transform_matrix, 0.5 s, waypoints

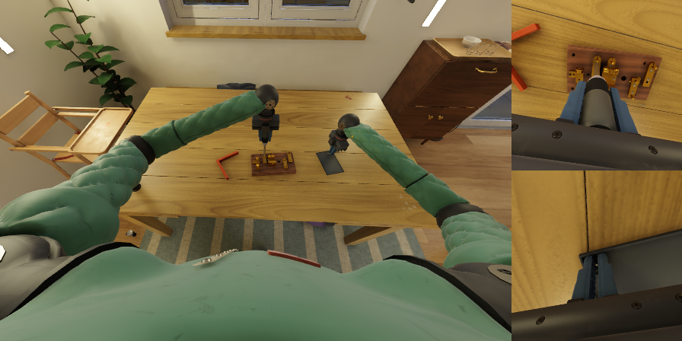R 750 -395 15, 0 0 -100, -98 -21 0, 6. L 684 -17 180, 0 -2 -100, 0 -100 2, 31. Camera 133 0 765, 54 3 -84, 4 -100 0
right matrix: 0.215 -0.977 -0.001 0.750 -0.977 -0.215 0.000 -0.395 0.000 0.001 -1.000 0.015; gripper: 0.006
left matrix: 1.000 0.001 0.003 0.684 0.001 -1.000 -0.017 -0.017 0.003 0.017 -1.000 0.180; gripper: 0.031

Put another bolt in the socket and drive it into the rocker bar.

right matrix: 0.215 -0.977 0.000 0.750 -0.977 -0.215 -0.001 -0.395 0.001 0.000 -1.000 0.015; gripper: 0.000
left matrix: 1.000 0.002 0.006 0.684 0.002 -1.000 -0.015 -0.017 0.006 0.015 -1.000 0.175; gripper: 0.021
